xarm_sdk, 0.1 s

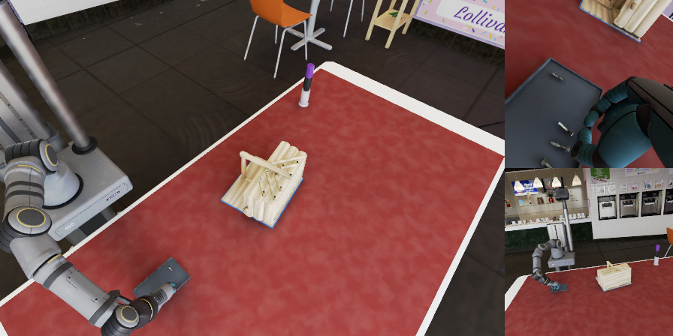R 544 31 18, -26 0 -97, 13 99 -3, 0, tips 14 30 90, 15 49 92, 6 36 62. Base. Camera 892 18 946, -40 46 -79, 74 67 1
arm.set_servo_cartesian([544.2, 31.1, 18.3, -178.1, -15.0, 172.1])
arm.set_gripper_position(0)
arm.move_thumb(14.3, 30.5, 90.5)
arm.move_index(15.5, 48.7, 91.8)
arm.move_middle(5.5, 36.3, 62.2)
base.move(0.0, 0.0, 0.0)

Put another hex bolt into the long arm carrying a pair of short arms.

arm.set_servo_cartesian([536.0, 30.1, 15.8, -178.1, -15.0, 165.1])
arm.move_thumb(14.4, 30.2, 90.6)
arm.move_index(15.4, 48.8, 91.9)
arm.move_middle(5.5, 36.4, 62.3)
base.move(0.0, -0.1, 0.0)
